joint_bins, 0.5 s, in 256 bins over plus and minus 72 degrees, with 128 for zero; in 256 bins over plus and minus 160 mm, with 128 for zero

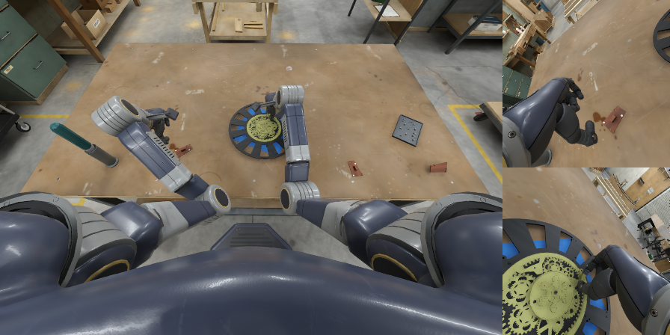R joints -24 37 19 73 -8 -67 -10, 632 -84 789, 7 -5 -100, 97 24 6, 4, tips 16 33 124, 16 61 125, 7 45 63, -10 43 56, -22 42 51. L joints -29 34 58 114 -15 -96 -29, 474 300 861, 0 0 -100, -98 -17 0, 31, tips 16 -16 107, 16 -79 108, 6 -44 74, -10 -40 66, -21 -39 60. Torso joints 511. Base. Head 0 64. Camera 96 0 1351, 44 0 -90, 0 -100 0

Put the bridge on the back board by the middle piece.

127 128 128 129 128 127 129 0 128 128 128 128 128 128 128 128 128 128 128 128 128 128 128 128 128 128 128 128 128 128 82 128 128 128 128 128 128 128 128 128 128 128 128 128 128 128 128 128 128 128 128 128
